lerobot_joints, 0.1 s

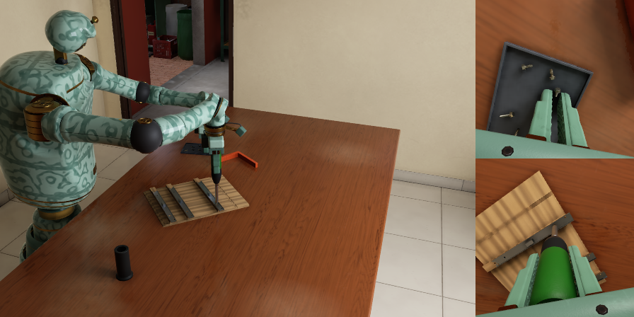R joints 100 28 -91 80 123 -108 87, 578 -149 163, 1 0 -100, 0 -100 0, 34. L joints 61 39 -54 79 96 -112 -120, 560 294 15, 0 0 -100, -13 -99 0, 9. Torso joints 262. Base. Camera 504 -1623 937, 9 89 -45, 100 -10 1
{"right_j1.pos": 100.2, "right_j2.pos": 27.6, "right_j3.pos": -90.6, "right_j4.pos": 80.1, "right_j5.pos": 123.5, "right_j6.pos": -107.6, "right_j7.pos": 86.9, "right_grip.pos": 31, "left_j1.pos": 61.2, "left_j2.pos": 38.6, "left_j3.pos": -53.9, "left_j4.pos": 79.2, "left_j5.pos": 95.9, "left_j6.pos": -112.5, "left_j7.pos": -120.4, "left_grip.pos": 8, "t1.pos": 262.2, "forward.pos": 0.0, "left.pos": 0.0, "turn_left.pos": 0.0}

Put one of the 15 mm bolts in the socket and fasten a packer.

{"right_j1.pos": 100.0, "right_j2.pos": 27.6, "right_j3.pos": -90.6, "right_j4.pos": 80.4, "right_j5.pos": 123.1, "right_j6.pos": -107.4, "right_j7.pos": 87.0, "right_grip.pos": 0, "left_j1.pos": 61.1, "left_j2.pos": 38.6, "left_j3.pos": -53.9, "left_j4.pos": 79.2, "left_j5.pos": 95.8, "left_j6.pos": -112.4, "left_j7.pos": -120.5, "left_grip.pos": 8, "t1.pos": 262.3, "forward.pos": 0.0, "left.pos": 0.0, "turn_left.pos": 0.0}
